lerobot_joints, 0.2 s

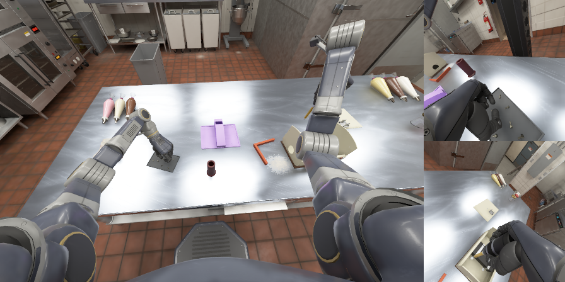R joints 27 69 -9 65 -19 -111 43, 566 -486 317, -1 5 -100, 25 -97 -5, 27, tips 15 28 124, 23 69 125, 6 71 125, -10 43 56, -21 42 51. L joints 27 57 -63 40 80 -105 -112, 478 212 30, -16 9 -98, 58 82 -2, 3, tips 18 -34 106, 18 -60 108, 6 -44 74, -10 -40 66, -21 -39 60. Torso joints 579. Base. Camera 109 -6 671, 59 -4 -81, -7 -100 0
{"right_j1.pos": 27.3, "right_j2.pos": 69.0, "right_j3.pos": -9.3, "right_j4.pos": 64.7, "right_j5.pos": -19.0, "right_j6.pos": -110.7, "right_j7.pos": 42.6, "right_grip.pos": 28, "right_thumb_x.pos": 15.3, "right_thumb_y.pos": 27.8, "right_thumb_z.pos": 123.5, "right_index_x.pos": 23.5, "right_index_y.pos": 69.3, "right_index_z.pos": 125.2, "right_middle_x.pos": 5.5, "right_middle_y.pos": 70.6, "right_middle_z.pos": 124.9, "right_ring_x.pos": -9.8, "right_ring_y.pos": 43.0, "right_ring_z.pos": 55.7, "right_little_x.pos": -21.5, "right_little_y.pos": 41.5, "right_little_z.pos": 51.0, "left_j1.pos": 26.8, "left_j2.pos": 57.3, "left_j3.pos": -63.2, "left_j4.pos": 39.7, "left_j5.pos": 79.8, "left_j6.pos": -105.4, "left_j7.pos": -111.5, "left_grip.pos": 4, "left_thumb_x.pos": 17.6, "left_thumb_y.pos": -33.6, "left_thumb_z.pos": 106.1, "left_index_x.pos": 18.4, "left_index_y.pos": -60.1, "left_index_z.pos": 107.8, "left_middle_x.pos": 6.3, "left_middle_y.pos": -44.1, "left_middle_z.pos": 73.8, "left_ring_x.pos": -10.1, "left_ring_y.pos": -39.7, "left_ring_z.pos": 66.1, "left_little_x.pos": -21.3, "left_little_y.pos": -39.1, "left_little_z.pos": 59.6, "t1.pos": 579.2, "forward.pos": 0.0, "left.pos": 0.0, "turn_left.pos": 0.0}

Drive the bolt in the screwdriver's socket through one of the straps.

{"right_j1.pos": 30.4, "right_j2.pos": 72.2, "right_j3.pos": -8.4, "right_j4.pos": 57.5, "right_j5.pos": -21.0, "right_j6.pos": -108.4, "right_j7.pos": 46.4, "right_grip.pos": 13, "right_thumb_x.pos": 18.5, "right_thumb_y.pos": 58.5, "right_thumb_z.pos": 111.2, "right_index_x.pos": 22.4, "right_index_y.pos": 55.3, "right_index_z.pos": 121.3, "right_middle_x.pos": 5.4, "right_middle_y.pos": 53.6, "right_middle_z.pos": 118.0, "right_ring_x.pos": -10.8, "right_ring_y.pos": 42.7, "right_ring_z.pos": 56.0, "right_little_x.pos": -20.9, "right_little_y.pos": 40.8, "right_little_z.pos": 51.3, "left_j1.pos": 26.5, "left_j2.pos": 57.4, "left_j3.pos": -63.9, "left_j4.pos": 39.8, "left_j5.pos": 79.2, "left_j6.pos": -106.0, "left_j7.pos": -114.0, "left_grip.pos": 3, "left_thumb_x.pos": 17.6, "left_thumb_y.pos": -33.6, "left_thumb_z.pos": 106.1, "left_index_x.pos": 18.1, "left_index_y.pos": -59.3, "left_index_z.pos": 107.6, "left_middle_x.pos": 6.3, "left_middle_y.pos": -44.2, "left_middle_z.pos": 73.1, "left_ring_x.pos": -10.1, "left_ring_y.pos": -40.5, "left_ring_z.pos": 65.2, "left_little_x.pos": -21.2, "left_little_y.pos": -39.1, "left_little_z.pos": 59.3, "t1.pos": 578.9, "forward.pos": 0.0, "left.pos": 0.0, "turn_left.pos": 0.0}
